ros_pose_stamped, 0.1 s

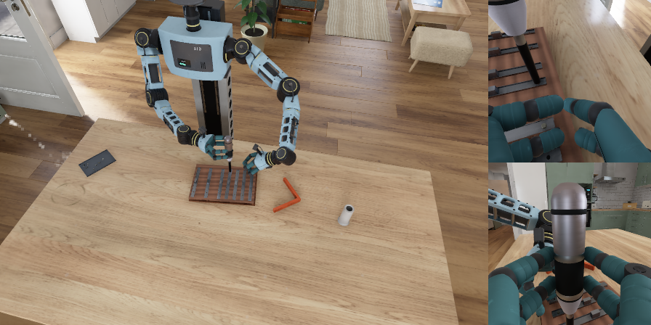R 484 266 169, 23 97 2, 97 -23 0, 25, tips 19 -21 131, 19 21 130, -19 21 130, -19 -21 130. L 444 334 55, -12 -81 -57, -99 15 0, 0, tips 1 0 132, 19 -13 105, -19 -13 106, -19 13 106. Base. Camera 1331 548 1166, -62 -15 -77, -23 97 -1
right_pose: {position: {x: 0.4843, y: 0.2664, z: 0.1688}, orientation: {x: -0.547, y: -0.436, z: -0.560, w: 0.443}}
right_gripper: {position: 0.0255}
right_thumb: {thumb_x: 0.0189, thumb_y: -0.0209, thumb_z: 0.1307}
right_index: {index_x: 0.0186, index_y: 0.0208, index_z: 0.1302}
right_middle: {middle_x: -0.0186, middle_y: 0.0208, middle_z: 0.1303}
right_ring: {ring_x: -0.0186, ring_y: -0.0210, ring_z: 0.1302}
left_pose: {position: {x: 0.4437, y: 0.3339, z: 0.0546}, orientation: {x: 0.579, y: -0.672, z: 0.303, w: 0.349}}
left_gripper: {position: 0.0000}
left_thumb: {thumb_x: 0.0014, thumb_y: 0.0000, thumb_z: 0.1322}
left_index: {index_x: 0.0186, index_y: -0.0128, index_z: 0.1053}
left_middle: {middle_x: -0.0186, middle_y: -0.0126, middle_z: 0.1058}
left_ring: {ring_x: -0.0186, ring_y: 0.0127, ring_z: 0.1058}
base: {forward: 0.0000, left: 0.0000, turn_left: 0.000}

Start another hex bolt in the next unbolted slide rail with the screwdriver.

right_pose: {position: {x: 0.4862, y: 0.2667, z: 0.1688}, orientation: {x: -0.548, y: -0.436, z: -0.560, w: 0.442}}
right_gripper: {position: 0.0105}
right_thumb: {thumb_x: 0.0183, thumb_y: -0.0001, thumb_z: 0.1220}
right_index: {index_x: 0.0196, index_y: -0.0103, index_z: 0.1142}
right_middle: {middle_x: -0.0176, middle_y: -0.0103, middle_z: 0.1144}
right_ring: {ring_x: -0.0176, ring_y: 0.0100, ring_z: 0.1152}
left_pose: {position: {x: 0.4438, y: 0.3339, z: 0.0546}, orientation: {x: 0.579, y: -0.672, z: 0.303, w: 0.349}}
left_thumb: {thumb_x: 0.0013, thumb_y: 0.0000, thumb_z: 0.1321}
left_index: {index_x: 0.0186, index_y: -0.0129, index_z: 0.1052}
left_middle: {middle_x: -0.0186, middle_y: -0.0127, middle_z: 0.1058}
left_ring: {ring_x: -0.0186, ring_y: 0.0129, ring_z: 0.1059}
